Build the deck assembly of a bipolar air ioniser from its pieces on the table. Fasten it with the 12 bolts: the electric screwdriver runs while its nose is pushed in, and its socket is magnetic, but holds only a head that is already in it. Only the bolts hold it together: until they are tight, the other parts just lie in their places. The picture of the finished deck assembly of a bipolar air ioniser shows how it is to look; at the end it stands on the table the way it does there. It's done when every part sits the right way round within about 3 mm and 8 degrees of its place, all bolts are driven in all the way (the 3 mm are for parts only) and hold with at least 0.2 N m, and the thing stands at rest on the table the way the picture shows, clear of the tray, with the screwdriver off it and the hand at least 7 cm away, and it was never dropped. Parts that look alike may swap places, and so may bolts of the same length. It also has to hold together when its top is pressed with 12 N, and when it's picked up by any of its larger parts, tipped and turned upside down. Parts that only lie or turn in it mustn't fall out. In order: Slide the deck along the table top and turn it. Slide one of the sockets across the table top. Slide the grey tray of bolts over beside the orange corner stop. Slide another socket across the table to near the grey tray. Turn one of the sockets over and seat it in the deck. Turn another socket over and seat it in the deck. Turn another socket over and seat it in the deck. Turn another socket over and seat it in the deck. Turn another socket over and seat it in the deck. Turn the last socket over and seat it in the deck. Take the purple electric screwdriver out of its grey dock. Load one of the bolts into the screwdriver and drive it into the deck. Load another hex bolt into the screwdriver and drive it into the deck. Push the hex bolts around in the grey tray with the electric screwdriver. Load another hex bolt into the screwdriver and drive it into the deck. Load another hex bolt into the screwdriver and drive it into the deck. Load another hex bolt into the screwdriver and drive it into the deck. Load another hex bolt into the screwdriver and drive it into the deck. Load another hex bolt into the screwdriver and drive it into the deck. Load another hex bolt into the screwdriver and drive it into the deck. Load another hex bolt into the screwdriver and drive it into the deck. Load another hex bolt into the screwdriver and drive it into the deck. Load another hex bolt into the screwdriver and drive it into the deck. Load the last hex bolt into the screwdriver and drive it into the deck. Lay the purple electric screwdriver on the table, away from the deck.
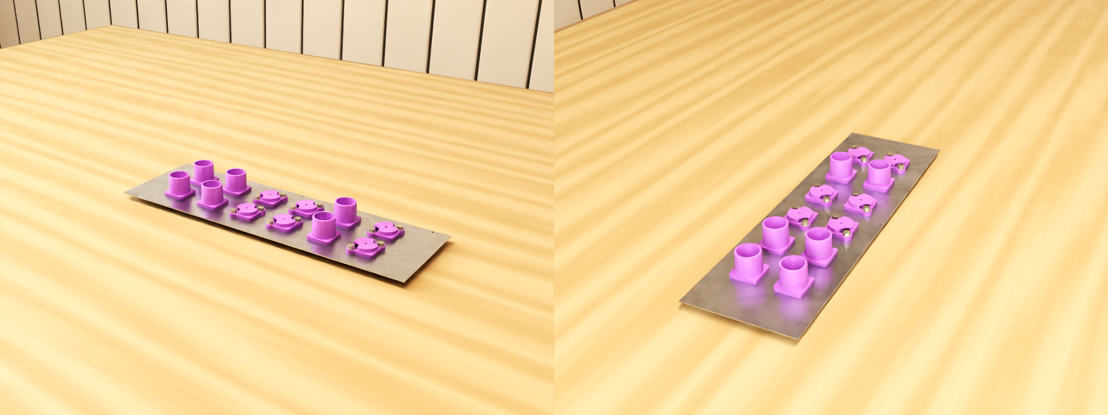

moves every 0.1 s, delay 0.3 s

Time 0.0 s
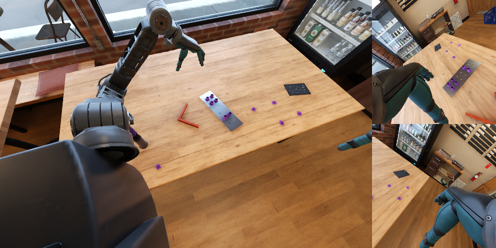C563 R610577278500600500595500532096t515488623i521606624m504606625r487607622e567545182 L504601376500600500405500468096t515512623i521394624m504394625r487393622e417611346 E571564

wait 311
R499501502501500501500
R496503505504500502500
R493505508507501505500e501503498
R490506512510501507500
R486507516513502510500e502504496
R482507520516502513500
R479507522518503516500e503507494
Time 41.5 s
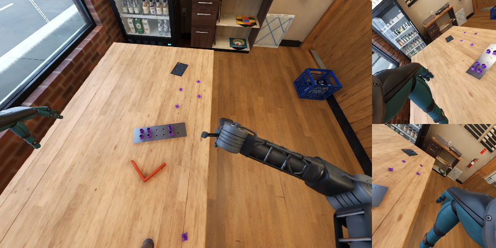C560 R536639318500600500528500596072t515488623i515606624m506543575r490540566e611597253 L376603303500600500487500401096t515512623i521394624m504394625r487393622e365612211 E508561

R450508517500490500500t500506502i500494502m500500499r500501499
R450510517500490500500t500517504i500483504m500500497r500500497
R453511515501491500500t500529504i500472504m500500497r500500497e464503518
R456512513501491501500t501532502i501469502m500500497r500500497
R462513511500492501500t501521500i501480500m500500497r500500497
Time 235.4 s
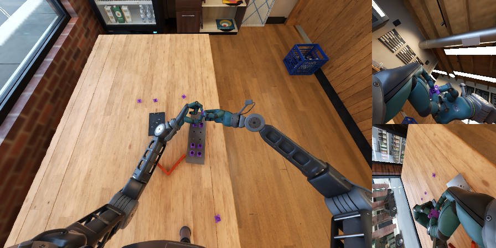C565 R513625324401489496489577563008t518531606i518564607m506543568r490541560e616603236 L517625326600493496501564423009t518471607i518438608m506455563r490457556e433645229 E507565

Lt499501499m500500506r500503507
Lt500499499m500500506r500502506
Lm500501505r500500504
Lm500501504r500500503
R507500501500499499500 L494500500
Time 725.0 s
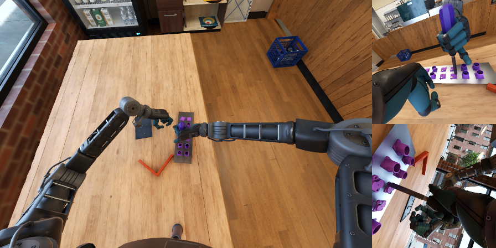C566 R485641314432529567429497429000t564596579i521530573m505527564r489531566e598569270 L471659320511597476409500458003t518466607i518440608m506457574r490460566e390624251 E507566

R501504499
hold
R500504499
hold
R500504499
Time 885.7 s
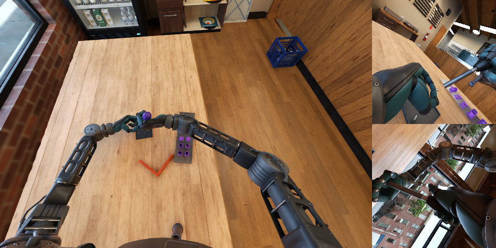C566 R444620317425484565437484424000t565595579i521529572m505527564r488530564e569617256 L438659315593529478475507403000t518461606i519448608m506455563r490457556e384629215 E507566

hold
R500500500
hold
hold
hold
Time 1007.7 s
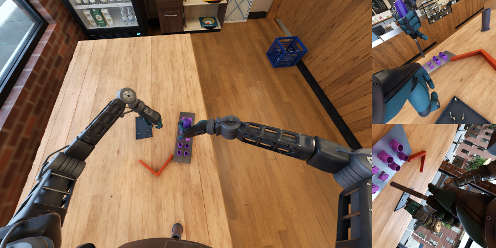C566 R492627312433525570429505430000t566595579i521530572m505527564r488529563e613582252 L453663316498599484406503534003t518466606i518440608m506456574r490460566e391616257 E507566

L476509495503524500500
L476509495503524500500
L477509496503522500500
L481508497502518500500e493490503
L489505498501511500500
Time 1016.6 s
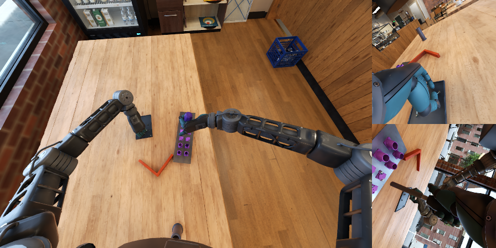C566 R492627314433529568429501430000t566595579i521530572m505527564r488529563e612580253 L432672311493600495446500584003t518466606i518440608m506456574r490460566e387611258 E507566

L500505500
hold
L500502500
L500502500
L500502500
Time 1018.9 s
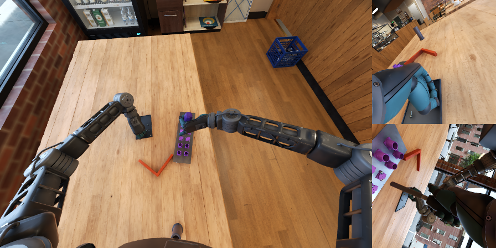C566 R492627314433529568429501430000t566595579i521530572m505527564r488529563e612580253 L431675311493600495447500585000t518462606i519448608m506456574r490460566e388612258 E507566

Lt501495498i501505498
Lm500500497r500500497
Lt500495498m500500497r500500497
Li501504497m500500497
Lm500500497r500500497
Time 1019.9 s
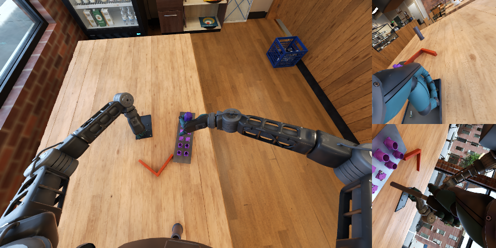C566 R492627314433529568429501430000t566595579i521530572m505527564r488529563e612580253 L431676311493600495447500585000t518462606i520449607m507456566r490459558e388612258 E507566

Lm500499498r500499499
hold
hold
hold
hold
hold
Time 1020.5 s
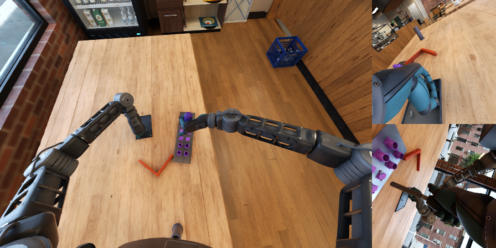C566 R492627314433529568429501430000t566595579i521530572m505527564r488529563e612580253 L431675311493600495447500585000t518462606i520449607m507455562r490457556e388612258 E507566

L500496500500499500500
L500484501499497501500
L501477502497492501500
L502482503495485502500
L502491502493481503500
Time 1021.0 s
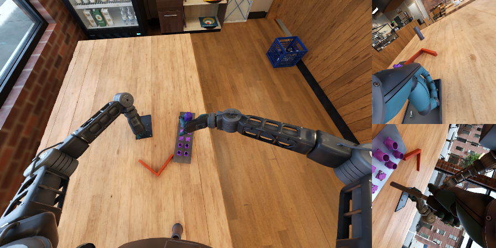C566 R492627314433529568429501430000t566595579i521530572m505527564r488529563e612580253 L431673311492600494445500584000t518462606i520449607m507455562r490457556e387611258 E507566

L503495502492479503500
L503496503492478503500
L502496503492478503500
L501496503492478503500
L501495503492478503500
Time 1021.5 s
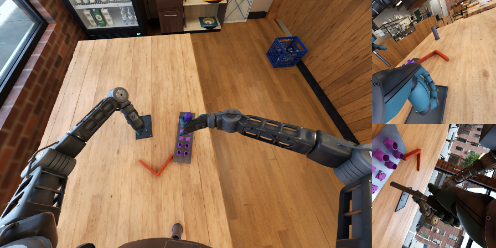C566 R492627314433529568429501430000t566595579i521530572m505527564r488529563e612580253 L433667311492598481422506563000t518462606i520449607m507455562r490457556e387611258 E507566

L502495503492478503500
L502496503492478503500
L502496503492478502500
L501497503491478501500
L500497503491478500500
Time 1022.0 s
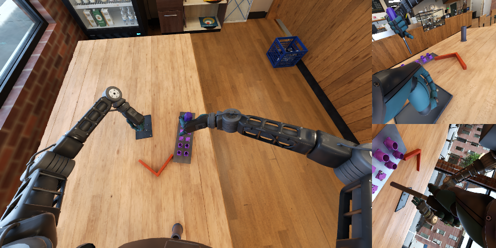C566 R492627314433529568429501430000t566595579i521530572m505527564r488529563e612580253 L434664312497593464403507525000t518462606i520449607m507455562r490457556e385612255 E507566

L500497503491479499500e491499490
L501497502490479497500
L501498502489479495500
R496496500500500501500 L500498502490480494500
R484488501502499506500 L500498502490480493500t501495497
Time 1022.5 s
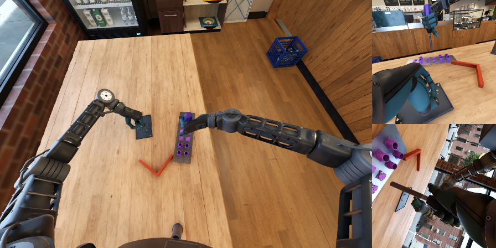C566 R492627314433529568429501429000t566595579i521530572m505527564r488529563e612580253 L435662313517584449403507479000t518462606i520449607m507455562r490457556e381612250 E507566

R472482502505498511500 L500499502489481492500
R463482502506498513500 L499499501489481491500t501495498
R458485502506499514500 L499499501490481490500
R454491501505499514500 L499500500490481489500i500505497
R452497501505498514500 L499500500490482489500
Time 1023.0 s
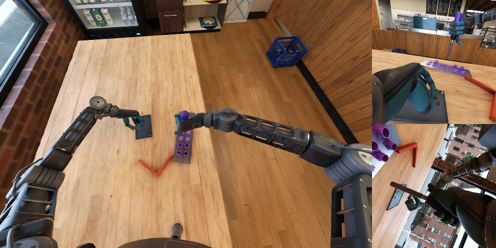C566 R484621315429518568431496428000t566595579i521530572m505527564r488529563e606589255 L436661314545571445416511446000t518462606i520449607m507455562r490457556e378615242 E507566

R451499501506498513500 L500500500490482489500e494504479
R453501501505499511500 L501499500490481489500
R459503503503500509500 L501499499490481489500
R467506504502500506500 L501500499490482489500
R477508504501500503500 L502500499490483489500
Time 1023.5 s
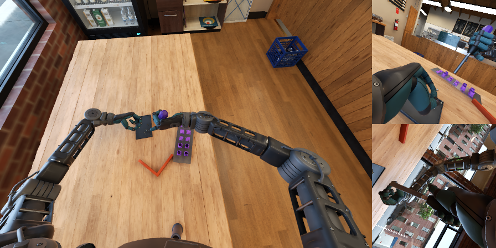C566 R458617316425492566435487425000t566595579i521530572m505527564r488529563e584611257 L437659315575549455443512419000t518461606i519449608m507455562r490457556e375618231 E507566

R486507503 L502499500492485491500
R494504502
R499501501500500499500 L500500500499498499500
R500499501
hold
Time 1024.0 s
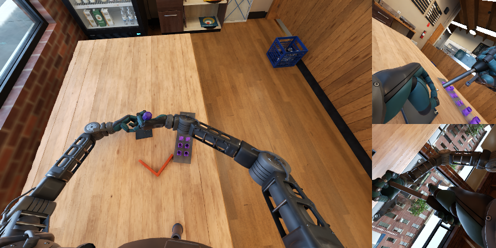C566 R445620317426484565437484424000t566595579i521530572m505527564r488529563e570616257 L438658315593527474472505404000t518461606i519449608m507455562r490457556e375620220 E507566

hold
hold
hold
hold
hold
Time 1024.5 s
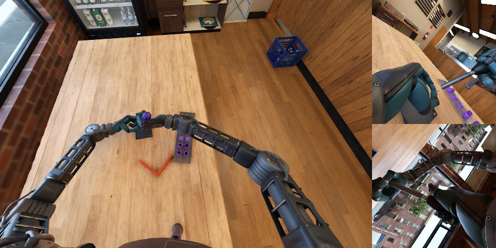C566 R444620317426484565437484424000t566595579i521530572m505527564r488529563e570616257 L438658315593527474472505404000t518461606i519449608m507455562r490457556e375620220 E507566

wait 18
Lt500496498
hold
hold
hold
hold
hold
hold
hold
hold
hold
hold
R500501501 L500499500503498500500
R499503501 L500499500507495501500
R499504501 L500500500509493501500
R499503500 L499500500509494501500
L499500500506496501500
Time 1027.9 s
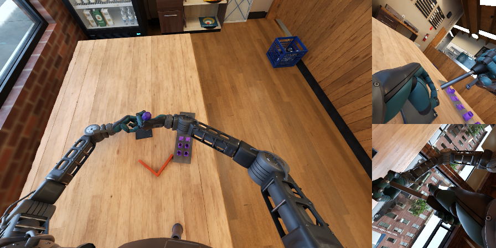C566 R446623323426484565437484424000t566595579i521530572m505527564r488529563e572618263 L441660321594529481477511403000t518461606i519449608m507455562r490457556e377623224 E507566

R500500501
hold
hold
hold
hold
hold
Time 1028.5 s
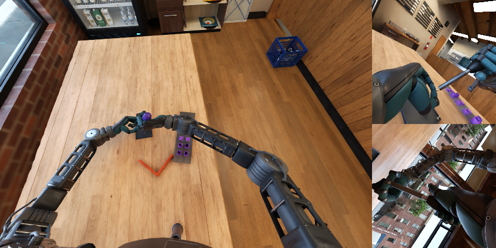C566 R444621318426484565437484424000t566595579i521530572m505527564r488529563e570617257 L438658315594531487481517403000t518461606i519449608m507455562r490457556e377623214 E507566

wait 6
R499500501
R499501501
R499501500
R499502500
hold
R499501501
hold
hold
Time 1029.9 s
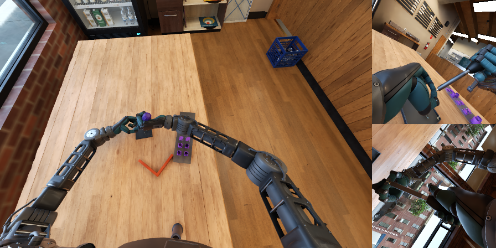C566 R444622318426484565437484424000t566595579i521530572m505527564r488529563e569617256 L438658315594531487481517403000t518461606i519449608m507455562r490457556e377623214 E507566

R500499501
hold
R499499500 L500500500501498500500
R499500500 L500500500502496499500
L500500499503495499500
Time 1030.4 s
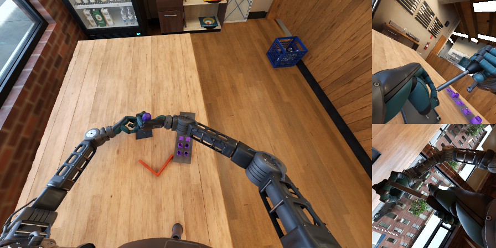C566 R444623318426484565437484424000t566595579i521530572m505527564r488529563e569617256 L438658315594531487481517403000t518461606i519449608m507455562r490457556e377623214 E507566

R501500500 L500500499503495499500
R501500501
R500499502 L500500501499501500500
R499499502 L500500502498504501500
R498499501 L499499502498505501500
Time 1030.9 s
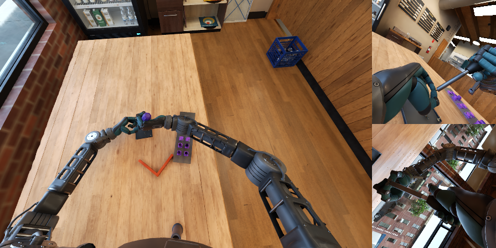C566 R444623318426484565437484424000t566595579i521530572m505527564r488529563e569617256 L438658315595530495488521403000t518461606i519449608m507455562r490457556e378625210 E507566

R499499499 L500499501497505501500e494493512
R500500498 L501500500497505501500
L500500501497505501500
R500500500 L500500501497505501500t500496498
R500500502 L500500501498504501500
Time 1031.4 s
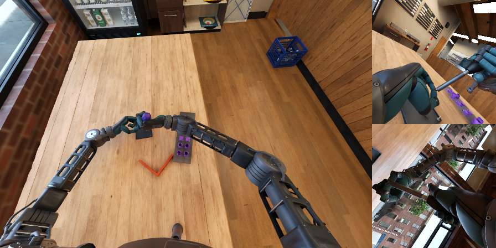C566 R446625324426484565437484424000t566595579i521530572m505527564r488529563e571619262 L440660322594531487481517403000t518462606i519449608m507455562r490457556e378624221 E507566

L500500500
R499499501 L500499500500501500500
R499498500
R500498500 L500500500
R501497500
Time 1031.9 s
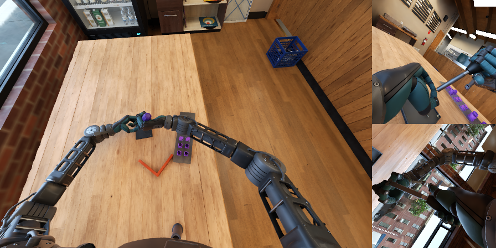C566 R446625324426484565437484424000t566595579i521530572m505527564r488529563e570619262 L440660321593532480475514404000t518462606i519449608m507455562r490457556e378623224 E507566

R502496499
R503495499
R503494500 Lt500495498i501506497
R503494501 Lt501495498i501504498
R502495500
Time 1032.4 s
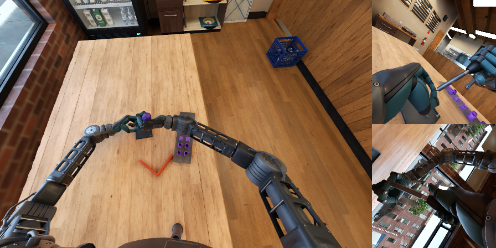C566 R444622318426484565437484424000t566595579i521530572m505527564r488529563e569617256 L438658315593532480474514404000t517461606i519450607m507455562r490457556e376621218 E507566

L500500500t501494497
hold
R500499500
hold
hold
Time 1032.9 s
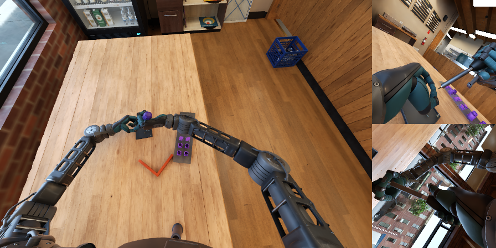C566 R445620318426484565437484424000t566595579i521530572m505527564r488529563e571616257 L438658315593532480474514404000t518460606i520450607m507455562r490457556e376621218 E507566

hold
hold
hold
hold
hold
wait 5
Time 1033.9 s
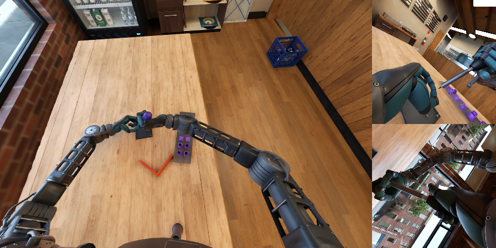C566 R445620318426484565437484424000t566595579i521530572m505527564r488529563e571616257 L438658315593532480474514404000t518460606i520451607m507455562r490457556e376621218 E507566

R502500500499500499500 L500500501
R512499501498500495500 L500500503502503504500t500497498i500501498m500501503r500501502
R525498502496501490500e531476509 L503499505505506508500t500502499i499494500m500502507r500502506
R535499504494502486500 L515497508508510512500t500506501i499490501m500499508r500501507
R540503505493502484500 L528497508510514515500t500506501i498491501m500499507r500500507
R542505504493502483500 L534498507511515517500m500500506r500501505
R542505504493501484500 L535499507511515518500t500502500
R544506503493501485500 L535499507511515518500m500501501
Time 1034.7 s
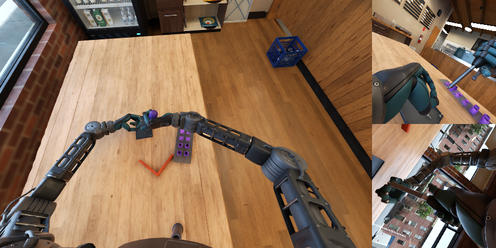C566 R457621318426500567433489426000t566595579i521530572m505527564r488529563e587603260 L442659317584546473461517409000t518463606i519443607m507456570r490459562e375619226 E507566

R546509502494502487500 L536498507512515517500e508494531
R548513501496501491500 L536499506512515517500
R547517499497500495500 L535500505511514517500
R541519498e521498484 L536499505511514517500
R533520498 L536499506511515518500
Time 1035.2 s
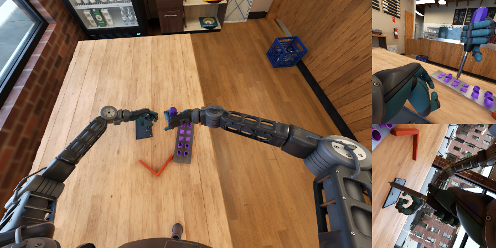C566 R483628326432526568429499429000t566595579i521530572m505527564r488529563e606585265 L462661327555576466432517429003t518466606i518440608m507457574r490460566e382619248 E507566

R518520500500500499500 L536500507511515518500
R506517502 L533501507511514516500
R500510501 L520500505507508510500
L506500502
hold
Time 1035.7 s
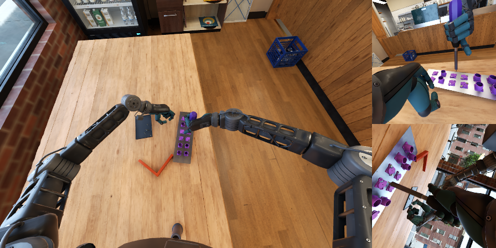C565 R499638324433529568429501430000t566595579i521530572m505527564r488529563e611587256 L480661329514596475410502456003t518466606i518440608m507457574r490460566e393616264 E507566

L500500499
hold
hold
L500500500500501500500
hold
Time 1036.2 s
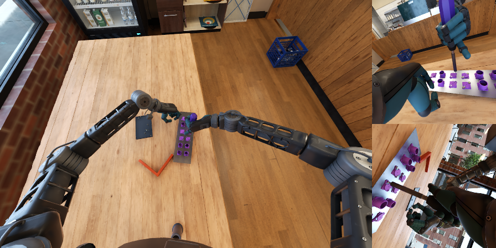C565 R498639324433529568429501430000t566595579i521530572m505527564r488529563e611587256 L482661329511597477409500458003t518466606i518440608m507457574r490460566e394616266 E507566

hold
hold
hold
hold
hold
hold
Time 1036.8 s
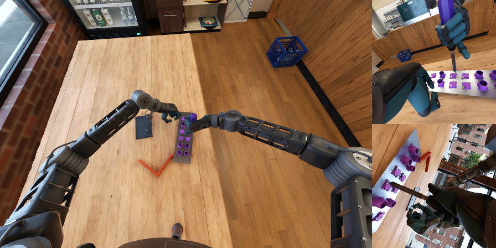C565 R498639324433529568429501430000t566595579i521530572m505527564r488529563e611587256 L482661329511597477409500459003t518466606i518440608m507457574r490460566e394616266 E507566

hold
hold
hold
hold
hold
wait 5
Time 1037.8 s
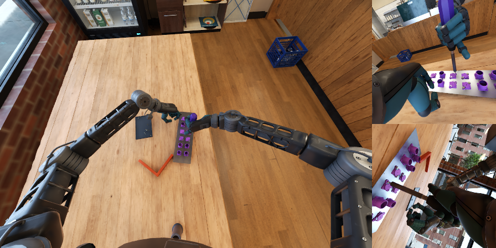C565 R498639324433529568429501430000t566595579i521530572m505527564r488529563e611587256 L482661329511597477409500459003t518466606i518440608m507457574r490460566e394616266 E507566

hold
hold
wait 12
R499501500
R498502500
R498502500
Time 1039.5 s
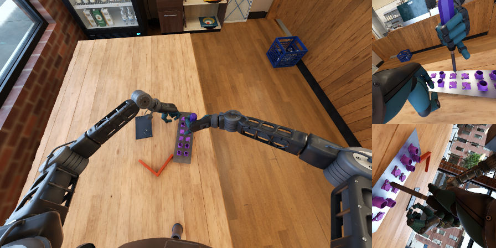C565 R498639324433529568429501430000t566595579i521530572m505527564r488529563e611587256 L482661329511597477409500459003t518466606i518440608m507457574r490460566e394616266 E507566

R499502500
hold
R501500499
R502500500
hold
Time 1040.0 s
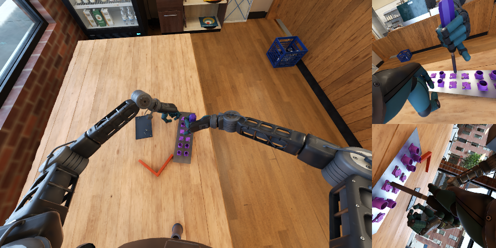C565 R498640324433529568429501430000t566595579i521530572m505527564r488529563e610588257 L482661329511597477409500459003t518466606i518440608m507457574r490460566e394616266 E507566

R500500502
R498500502
R498499500
R498499498
R500499498
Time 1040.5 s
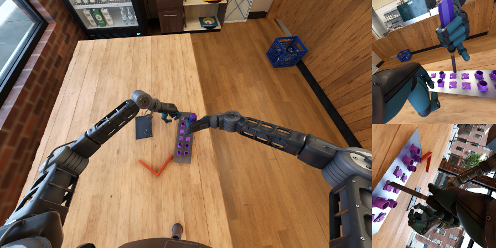C565 R498640324433529568429501430000t566595579i521530572m505527564r488529563e610588257 L482661329511597477409500459003t518466606i518440608m507457574r490460566e394616266 E507566

hold
R502500501
R501500502
R500500502
hold
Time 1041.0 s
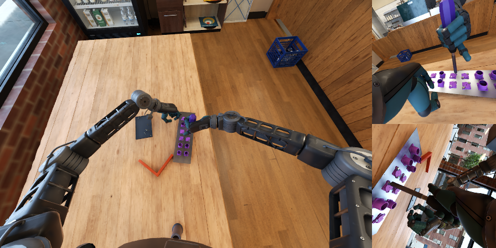C565 R498640323433529568429501430000t566595579i521530572m505527564r488529563e610588257 L482661329511597477409500459003t518466606i518440608m507457574r490460566e394616266 E507566

R498500500
hold
R500500500
hold
hold
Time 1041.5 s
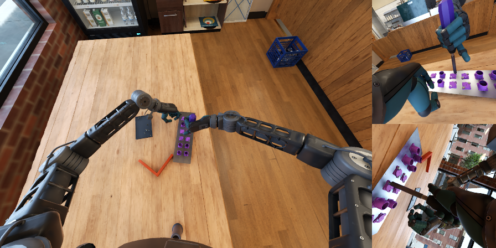C565 R497641324433529568429501430000t566595579i521530572m505527564r488529563e610588257 L482661329511597477409500459003t518466606i518440608m507457574r490460566e394616266 E507566

R500500500
hold
hold
hold
hold
